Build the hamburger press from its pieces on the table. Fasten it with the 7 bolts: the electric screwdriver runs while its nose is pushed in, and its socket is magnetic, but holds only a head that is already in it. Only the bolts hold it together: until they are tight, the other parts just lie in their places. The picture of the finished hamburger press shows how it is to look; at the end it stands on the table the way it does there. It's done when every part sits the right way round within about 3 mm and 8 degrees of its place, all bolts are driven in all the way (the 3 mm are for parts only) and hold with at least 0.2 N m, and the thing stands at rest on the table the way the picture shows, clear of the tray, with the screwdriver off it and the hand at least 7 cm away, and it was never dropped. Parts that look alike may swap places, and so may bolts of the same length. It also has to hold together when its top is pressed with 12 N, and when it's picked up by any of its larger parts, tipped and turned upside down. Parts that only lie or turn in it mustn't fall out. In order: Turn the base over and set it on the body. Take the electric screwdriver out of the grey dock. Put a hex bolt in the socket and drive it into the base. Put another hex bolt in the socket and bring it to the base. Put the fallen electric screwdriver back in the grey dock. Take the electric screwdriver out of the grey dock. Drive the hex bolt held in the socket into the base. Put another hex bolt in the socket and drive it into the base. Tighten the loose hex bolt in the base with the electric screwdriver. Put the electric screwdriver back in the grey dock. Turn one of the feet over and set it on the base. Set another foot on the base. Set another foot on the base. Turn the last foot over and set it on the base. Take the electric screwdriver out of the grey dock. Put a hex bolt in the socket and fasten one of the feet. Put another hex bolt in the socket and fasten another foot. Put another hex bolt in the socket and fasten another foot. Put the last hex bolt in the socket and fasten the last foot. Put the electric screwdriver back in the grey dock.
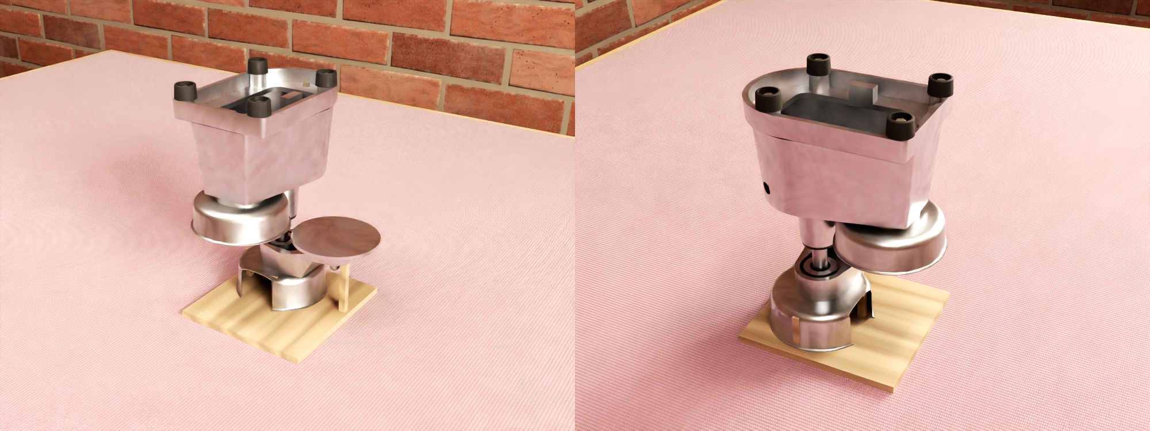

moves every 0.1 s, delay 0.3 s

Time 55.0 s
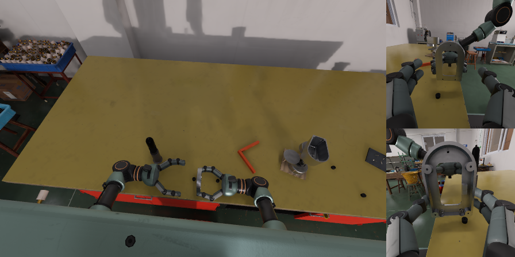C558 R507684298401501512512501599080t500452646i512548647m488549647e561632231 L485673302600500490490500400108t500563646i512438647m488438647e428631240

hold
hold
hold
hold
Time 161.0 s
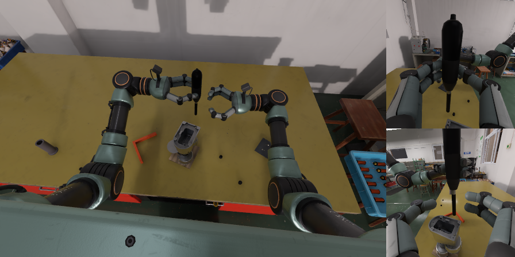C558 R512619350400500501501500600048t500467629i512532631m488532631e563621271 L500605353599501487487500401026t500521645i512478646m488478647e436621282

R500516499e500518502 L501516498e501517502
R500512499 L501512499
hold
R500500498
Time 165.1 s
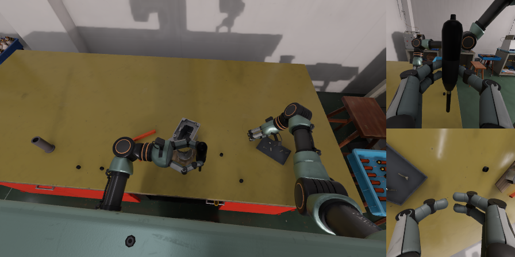C558 R577686351462592506412466467008t500487629i512512631m488512631e580618269 L503628304599501490490500401026t500521645i512478646m488478647e437631231

R544509489503471482500
R539506489501473485500
R531504490500479488500
R522502493500484491500
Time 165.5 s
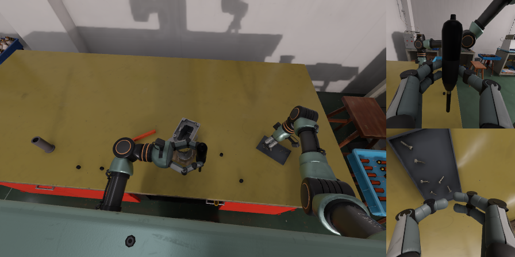C558 R597692346486599502429491430008t500487629i512512631m488512631e583617269 L503628304599501490490500401026t500521645i512478646m488478647e437631231

R512501496500491494500
R505500498500496497500
hold
hold
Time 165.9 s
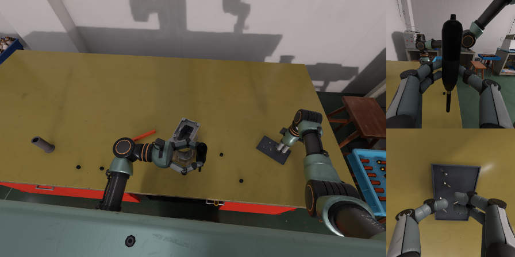C558 R607693344499600500447499415008t500487629i512512631m488512631e585617268 L503628304599501490490500401026t500521645i512478646m488478647e437631231

hold
hold
hold
hold
Li500521492
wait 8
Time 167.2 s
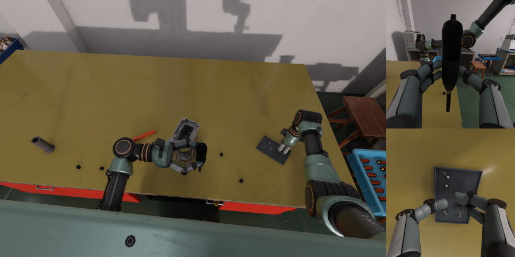C558 R608694344500600500447500415008t500487629i512512631m488512631e585617268 L503628304599501490490500401026t500521645i512478646m488478647e437631231

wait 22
R500500499
R500502498
R500506498
R501511497
R502514498
R502513498
R500510499
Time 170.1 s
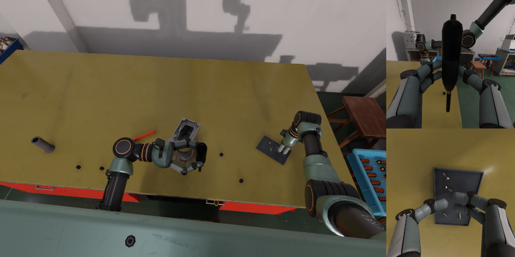C558 R608697343500600499447500415008t500487629i512512631m488512631e585617268 L503628304599501490490500401026t500521645i512478646m488478647e437631231

R499506499
R499502499
R500500499
hold
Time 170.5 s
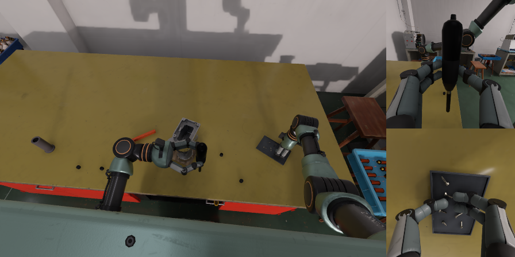C558 R608702343500600499447499415008t500487629i512512631m488512631e584616270 L503628304599501490490500401026t500521645i512478646m488478647e437631231

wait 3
Lt500477491
R499500499
R499501499
R499501499t500502500i500498500m500498500 Li500520493
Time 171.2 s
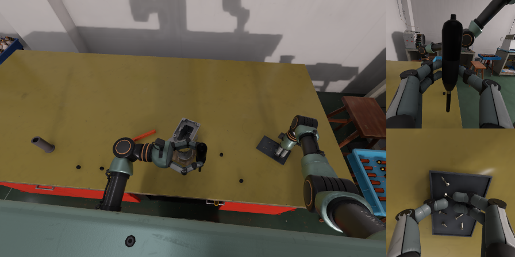C558 R609702343500600500447500415008t500487629i512512631m488512631e584616270 L503628304599501490490500401026t500521645i512478646m488478647e437631231

Rt500505500i500495500m500495500 Lt500476490
R500501499
Rt500504500i500495500m500495500
Rt500504500i500496500m500496500
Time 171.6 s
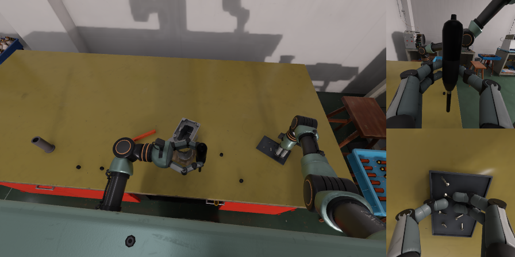C558 R609702343500600500447500415007t500488629i512511630m488511630e584616271 L503628304599501490490500401026t500522646i512479646m488479646e437631231

R500501498t500499500i500500501m500500501
Rt500501500i500499500m500499500
Rt500503498i500497499m500497499
Rt500504498
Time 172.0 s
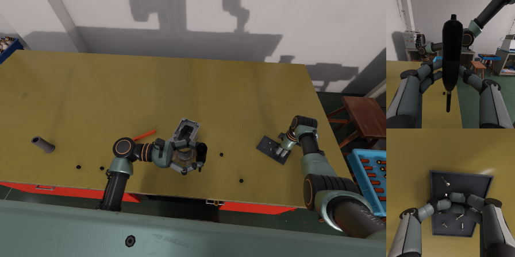C558 R609702343500600500447500415000t500493629i512505630m488506630e584616271 L503628304599501490490500401026t500522646i512479646m488479646e437631231

Ri500497499m500497499
Rt500501500i500499500m500499500
hold
R499501498
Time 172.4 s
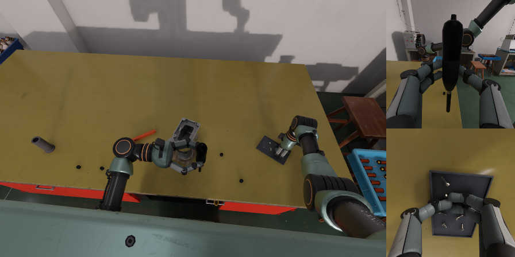C558 R609703343500600500447500415000t500494628i512504629m488504629e584616271 L503628304599501490490500401026t500522646i512479646m488479646e437631231

hold
hold
hold
hold
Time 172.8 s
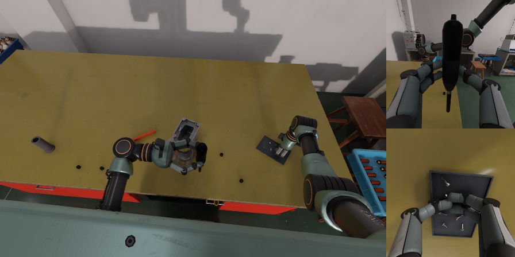C558 R609703343500600500447500415000t500494628i512504629m488504629e584616271 L503628304599501490490500401026t500522646i512479646m488479646e437631231

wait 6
R500499498
R499497498
R500493498t500502499
R500488498
R500486498i500498499
R499489498 Li500519493
R499493499500500501500
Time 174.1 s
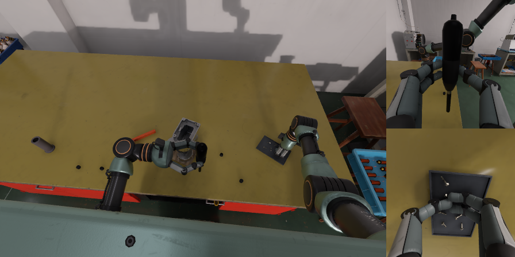C558 R609701343500600500447500415000t500494629i512504630m488504630e584617269 L503628304599501490490500401026t500522646i512479646m488479646e437631231

hold
hold
hold
hold
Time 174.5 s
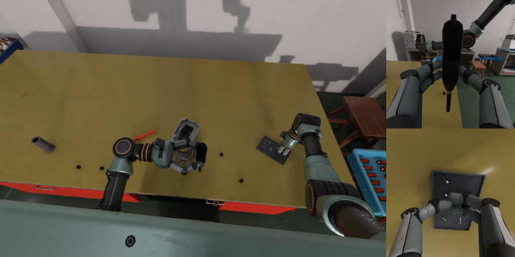C558 R608697343499600500447499415000t500494629i512504630m488504630e585617268 L503628304599501490490500401026t500522646i512479646m488479646e437631231

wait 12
B500504500
B500515500
B501531500
B501543500
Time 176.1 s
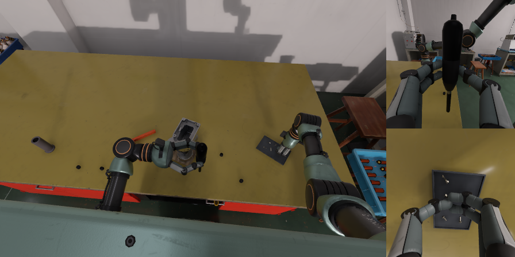C558 R609698343499600500447499415000t500494629i512504630m488504630e585617268 L503628304599501490490500401026t500522646i512479646m488479646e436631231

B502547500
R495497500500500499500 B501540500
B501526500
hold
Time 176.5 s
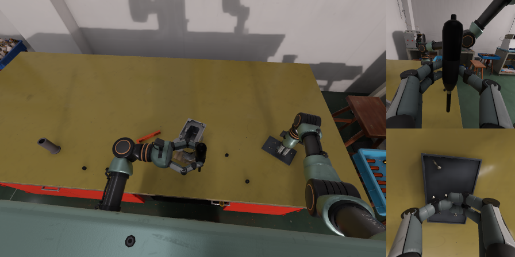C558 R607698343499600500447499415000t500494629i512504630m488504630e581617269 L502628304599501490490500401026t500522646i512479646m488479646e432631232

R508502497
hold
hold
hold
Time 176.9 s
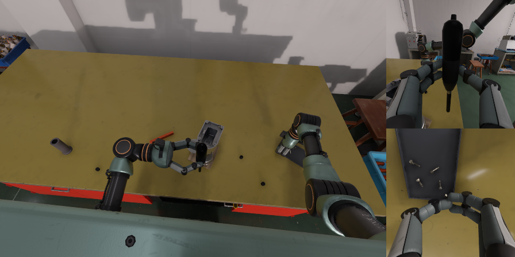C558 R610697343500600499447500415000t500494629i512504630m488504630e588617268 L504628304599500490490500401026t500522646i512479646m488479646e440631231

hold
hold
hold
Lt500475489
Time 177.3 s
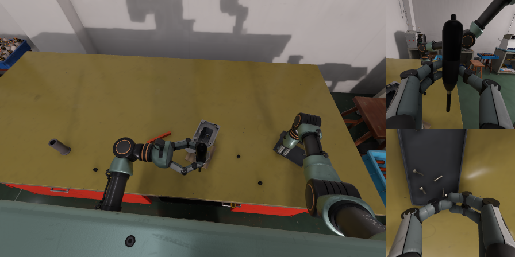C558 R609697343500600500447499415000t500494629i512504630m488504630e585617268 L503628304599501490490500401026t500522646i512479646m488479646e437631231

hold
hold
hold
hold
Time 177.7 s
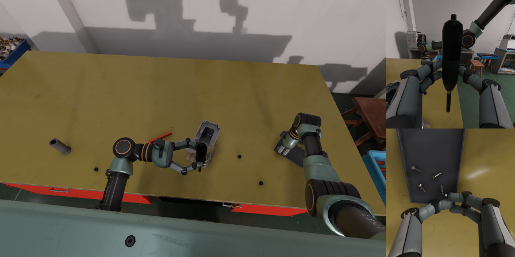C558 R608698343500600500447499415000t500494629i512504630m488504630e585617268 L503628304599501490490500401026t500522645i512479646m488479646e436631231

hold
hold
hold
hold
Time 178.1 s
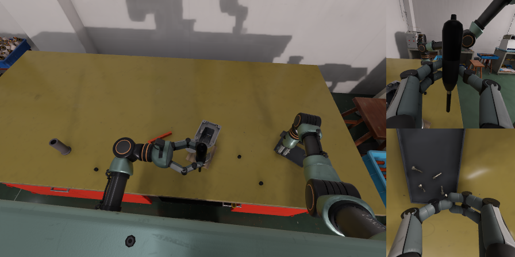C558 R609697343500600500447499415000t500494629i512504630m488504630e585617268 L503628304599501490490500401026t500522645i512479646m488479646e437631231

hold
R497499498500501501500
R492499497500504502500
R484499495501509504500 L499499498
R474500492501515508500
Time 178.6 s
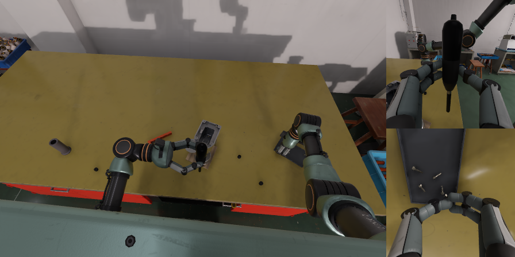C558 R608698343499600500447499415000t500494629i512504630m488504630e585617268 L503628304599501490490500401026t500522645i512479646m488479646e437631231

R465500489501521511500 L499499497
R458498488500525514500
R453498486499528515500 L500499497
R451498485497530516500
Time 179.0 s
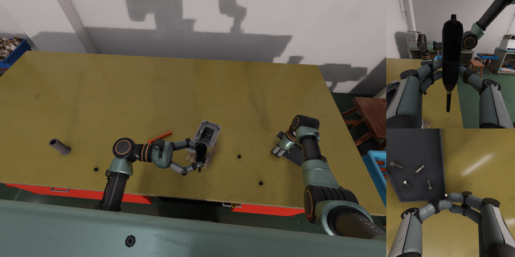C558 R598698340489599502431494427000t500494629i512504630m488504630e583621263 L503629304599501490490500401026t500522645i512479646m488479646e437631231

R453498484495529517500 L499499497
R453497483494529518500 L499498498
R452497482492530519500 L500498498
R453495482490530519500 L500498498m500520493
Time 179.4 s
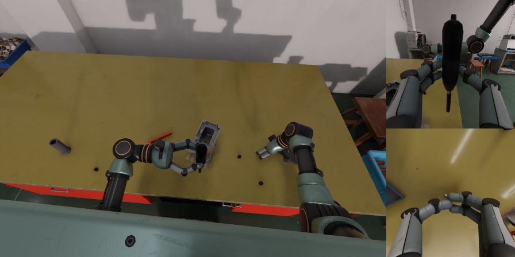C558 R579697335469595507412474461000t500494629i512504630m488504630e580626253 L503629303599501490490500401026t500522645i512479646m488479646e437631230

R454493481488531519500 L499499497
R453491479486532521500
R456489480485531521500 L499498498
R457489481483530522500 L499498498
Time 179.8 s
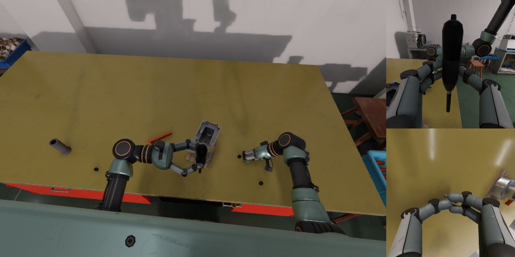C558 R558695327449585513415448505000t500494629i512504630m488504630e575629242 L503628303599501490490500401026t500522645i512479646m488479646e437631230

R458490481481531523500m500498499 L500499497
R461491481480529523500t500502499 L500499497
R464490480479528523500
R467488481478527523500 L500499497
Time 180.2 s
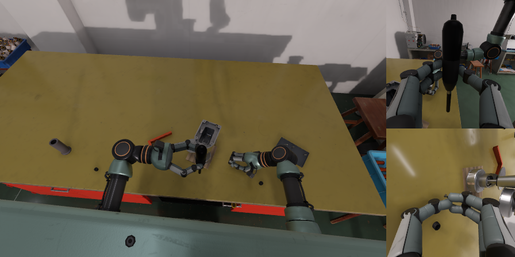C558 R540691320432571521446433551000t500494629i512504630m488504630e570631231 L503628302599501490490500401026t500522645i512479646m488479646e437631229

R470488483478526524500i500498499
R472489484476525525500 L500499497501499500500
R476490484475524525500
R479489484476523525500 L500498497
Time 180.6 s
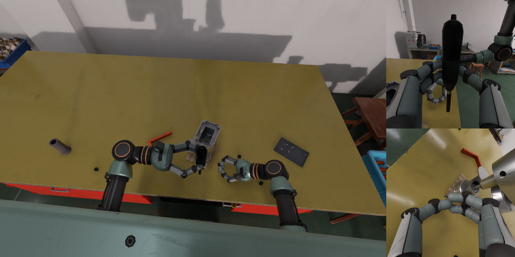C558 R525686313421554530494444583000t500495628i512504630m488504630e563631219 L503629302599501490490500401026t500522645i512479646m488479646e437631229

R482490484476522526500
R483490485475521526500 L499499497
R485491486474520527500
R487491488474519528500 L499499497
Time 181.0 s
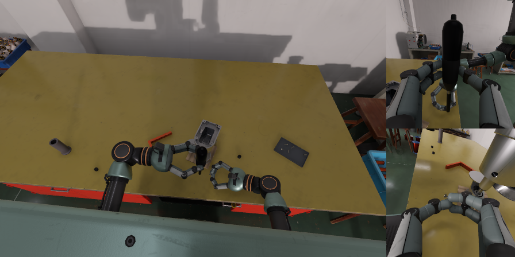C558 R515681307417536542538482591000t500495628i512504630m488504630e557629209 L503628301600501491491501400026t500522645i512479646m488479646e437631228

R491493488475518528500
R494494488475517529500t500502499 L501499498
R496496489476515528500 L504501498
R498497491479513525500 L508503497
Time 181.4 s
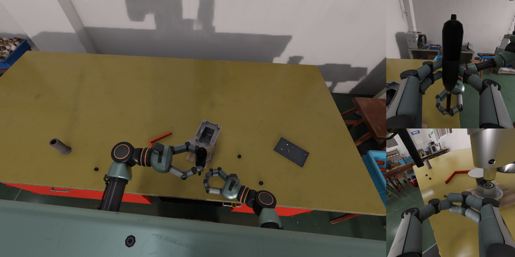C558 R510677303419521554558533574000t500495628i512504630m488504630e552627202 L503628300600501491491501400026t500522645i512479646m488479646e437631227

R499498493484511520500 L510506498
R500498495489508514500 L511509498
R500499497493504509500 L510510499
L508511499
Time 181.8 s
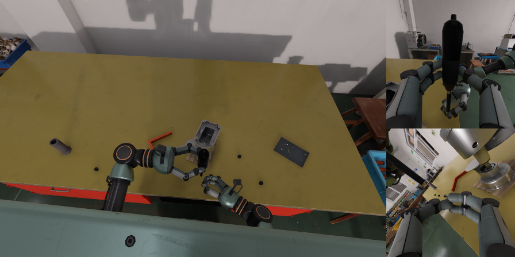C558 R509675300425510565551572547000t500495628i512504630m488504630e548624197 L505630300600501491491501400026t500522645i512479646m488479646e440630227

L505509499i500519494
L502508499
L501505499
L500503499
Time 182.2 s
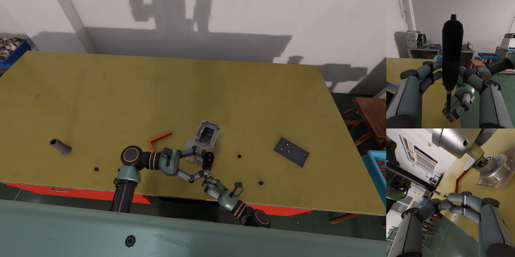C558 R509675299427508567546579540000t500495628i512504630m488504630e547624196 L509635300600501491491501400026t500522645i512479646m488479646e444630226

Li500519493
hold
hold
L500499499
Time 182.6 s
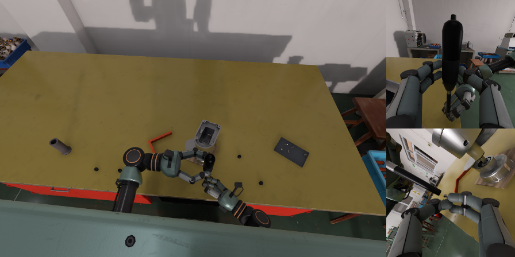C558 R509675299426509567546579541000t500495628i512504630m488504630e547624196 L509637299600501491491501400026t500522645i512478646m488478646e445630226

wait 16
R500498500505500497500
R500496500512500493500
R500495500515499491500
R500496500513499491500
R500497500508499494500
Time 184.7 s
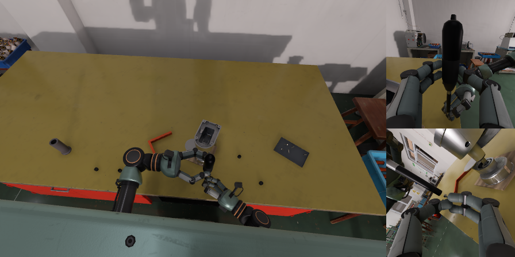C558 R509674299427507568550574546000t500495628i512504630m488504630e547624196 L509637299600501491491501400026t500522645i512478646m488478646e445630226

R500496500
R500496499495501505500
R499497498484502515500t500502499 Lm500519493
R498499497482501517500
